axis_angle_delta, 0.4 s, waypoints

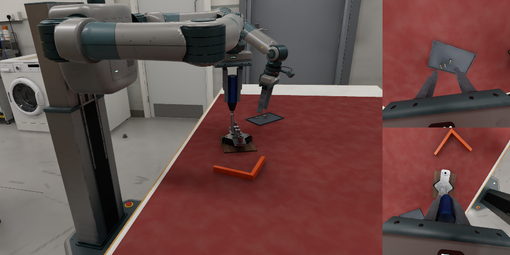R 521 61 181, 0 -1 -100, -95 -30 1, 34. L 619 355 45, -20 6 -98, -31 -95 0, 56. Base. Camera 672 -957 488, -28 88 -38, 96 27 -6

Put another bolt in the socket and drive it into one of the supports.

right position: -0.1 -0.3 0.0; rotation: 0.97 -0.24 -0.01 0.6; gripper: 2.4
left position: 0.0 0.0 0.0
base: 0.0 0.0 0.0
